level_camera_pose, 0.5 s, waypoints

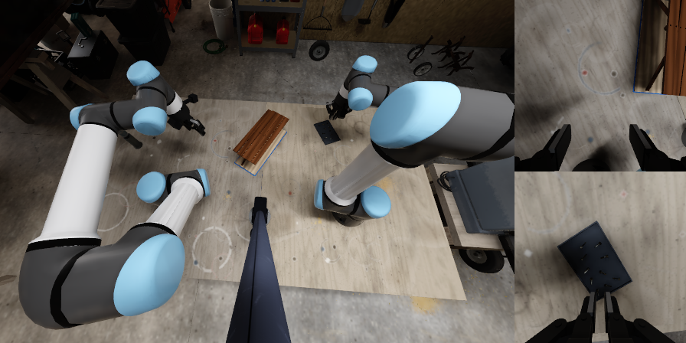R 400 723 606, -1 100 0, -98 -1 21, 10. L -265 612 439, 18 98 5, 87 -14 -48, 70. Camera 839, 0 93 37, 100 0 0
R600681401499600500402499521010 L434653360518598505587486452070

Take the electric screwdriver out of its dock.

R600681401499600500402499522011 L387650355535589528591474468070
